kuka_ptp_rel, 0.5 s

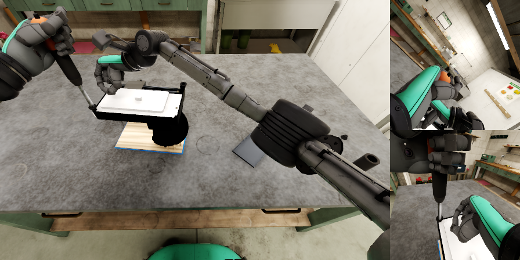R joints 74 -6 -58 62 72 -54 14, 530 255 233, -26 46 -85, 69 70 17, 0, tips 17 41 106, 19 52 107, 7 45 64, -10 42 57, -22 41 52. L joints 2 55 13 127 64 -16 89, 522 232 410, 45 -89 10, -88 -46 -12, 0, tips 36 -64 103, 20 -37 69, 6 -35 69, -9 -33 63, -22 -33 59. Torso joints 242. Base. Camera 136 -2 529, 64 -1 -77, -1 -100 0

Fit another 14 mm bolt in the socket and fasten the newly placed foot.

R: PTP_REL {A1 0.02, A2 -0.03, A3 0.01, A4 -0.06, A5 0.02, A6 0.00, A7 -0.03}
L: PTP_REL {A1 0.02, A2 -0.07, A3 -0.33, A4 -0.15, A5 -0.08, A6 0.25, A7 -0.17}
